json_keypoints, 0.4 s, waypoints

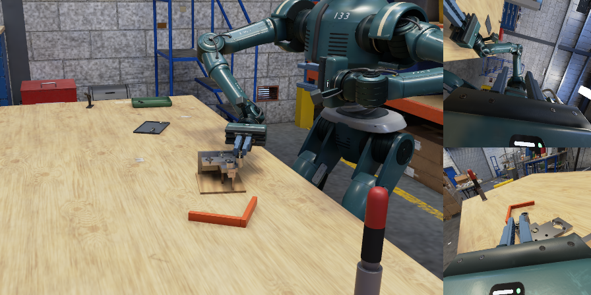R 501 102 856, 70 70 -16, 71 -71 -1, 11. L 400 212 1059, 0 -100 0, 0 0 100, 36. Base. Camera 1240 1105 1267, -53 -79 -31, -83 56 1
{"right": {"points": [417.0, 17.7, 874.5, 489.9, 112.4, 855.8, 511.6, 90.7, 855.6]}, "left": {"points": [399.6, 332.1, 1059.4, 399.8, 212.0, 1086.9, 399.6, 212.2, 1031.2]}, "base": [0.0, 0.0, 0.000]}

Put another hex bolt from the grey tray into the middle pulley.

{"right": {"points": [416.9, 17.7, 871.5, 491.5, 110.8, 852.8, 509.9, 92.4, 852.6]}, "left": {"points": [400.1, 332.3, 1059.2, 400.1, 212.2, 1086.7, 399.9, 212.4, 1031.0]}}
